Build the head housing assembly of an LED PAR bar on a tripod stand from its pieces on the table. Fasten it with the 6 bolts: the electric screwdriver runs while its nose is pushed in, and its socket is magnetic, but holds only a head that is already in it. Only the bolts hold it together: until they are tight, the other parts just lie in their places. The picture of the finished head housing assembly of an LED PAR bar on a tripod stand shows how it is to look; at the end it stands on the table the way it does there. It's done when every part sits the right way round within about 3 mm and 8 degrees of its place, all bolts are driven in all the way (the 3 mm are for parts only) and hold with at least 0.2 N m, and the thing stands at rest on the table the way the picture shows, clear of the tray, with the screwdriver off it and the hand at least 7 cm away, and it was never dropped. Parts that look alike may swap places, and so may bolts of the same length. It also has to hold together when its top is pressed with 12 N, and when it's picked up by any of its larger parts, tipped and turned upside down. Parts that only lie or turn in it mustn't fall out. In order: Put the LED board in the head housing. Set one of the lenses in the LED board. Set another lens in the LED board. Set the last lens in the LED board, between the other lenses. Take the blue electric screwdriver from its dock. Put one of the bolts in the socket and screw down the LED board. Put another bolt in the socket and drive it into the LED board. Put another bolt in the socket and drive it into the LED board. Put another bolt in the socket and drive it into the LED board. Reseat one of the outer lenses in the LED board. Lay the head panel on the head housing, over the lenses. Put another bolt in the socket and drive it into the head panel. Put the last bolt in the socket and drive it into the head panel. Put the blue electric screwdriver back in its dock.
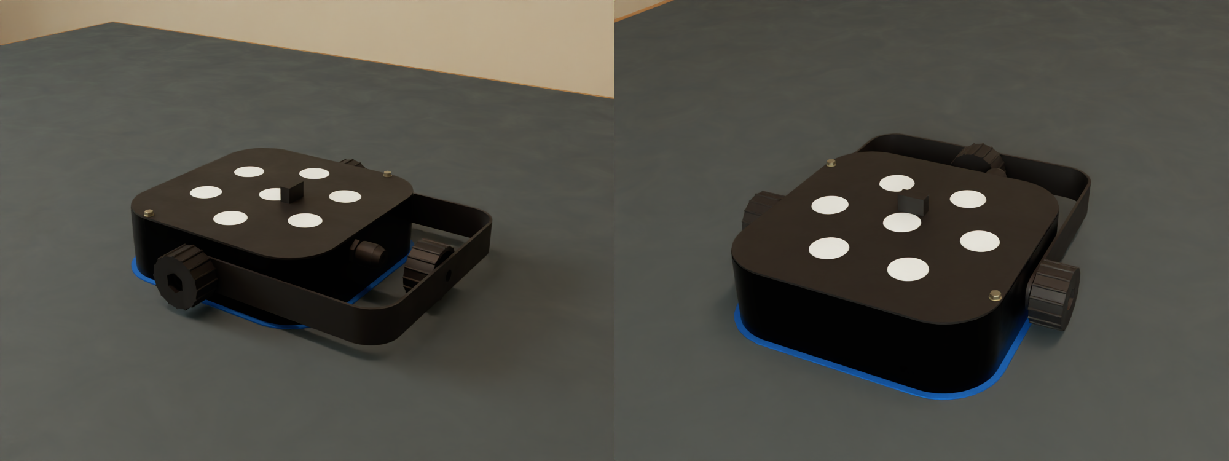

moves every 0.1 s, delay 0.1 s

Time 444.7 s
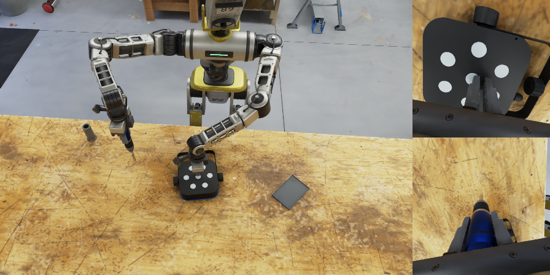C554 R420742426500600500507500600034e395690494 L488798419500600500489500599008e548723454

L501498500
L500498500
L498499501
L499499500
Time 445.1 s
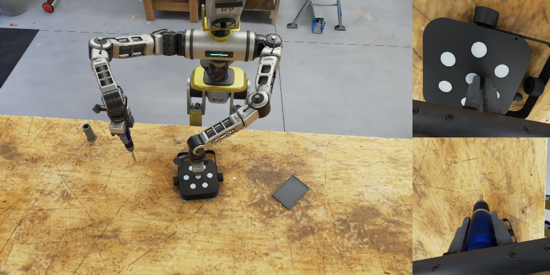C554 R420742426500600500507500600034e395690494 L487798419500600500489500599008e548723454

L501499499
L502499500
L500500502
L499500500
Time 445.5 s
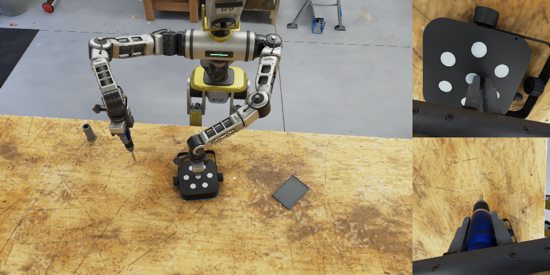C554 R420742426500600500507500600034e395690494 L488798420500600499489501599008e549723454

L499500499
L500500500
L501499501
L499499500
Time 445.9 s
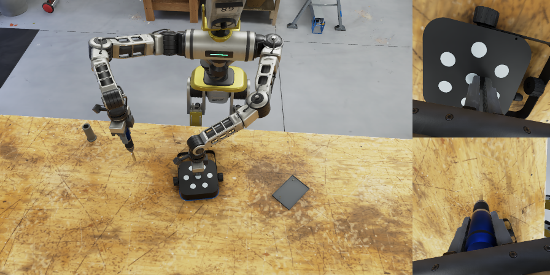C554 R420742426500600500507500600034e395690494 L488798419500600500489500599008e549723454

hold
L500499500
L501499500
L500499501
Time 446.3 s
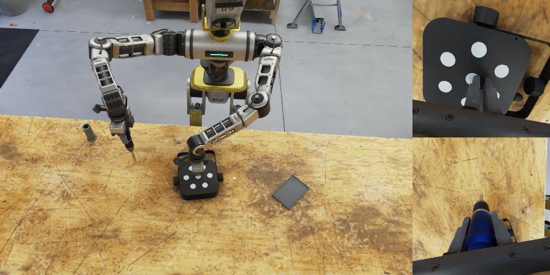C554 R420742426500600500507500600034e395690494 L488798419500600500489500599008e548723454

L499499501
L499499499
L500499499
hold
L500499500
